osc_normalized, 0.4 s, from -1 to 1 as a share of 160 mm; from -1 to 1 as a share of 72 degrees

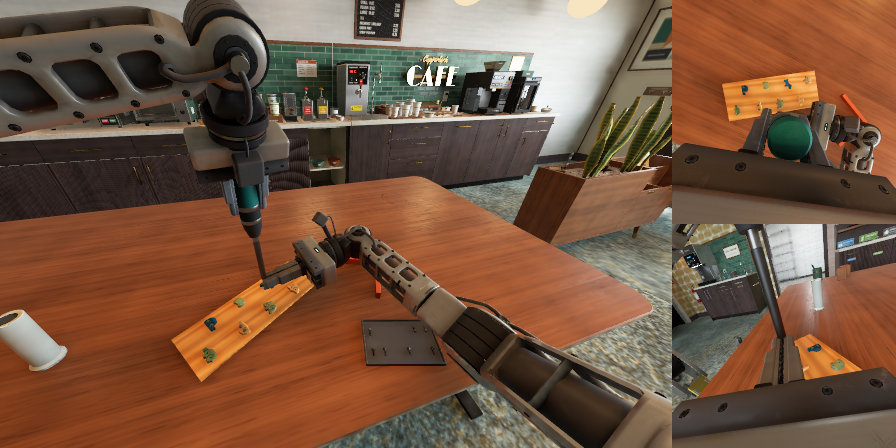R 484 51 120, -34 94 -9, 94 34 0, 3. L 484 61 287, 38 14 -91, 34 -94 0, 32. Base. Head -10 31. Camera 129 -16 446, 85 -15 -51, -18 -98 0

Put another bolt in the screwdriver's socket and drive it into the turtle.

[0.000, 0.000, 0.000, 0.000, 0.000, 0.000, 0.93, 0.000, 0.000, 0.000, 0.000, 0.000, 0.000, 0.59, 0.000, 0.000, 0.000, 0.000, 0.000]
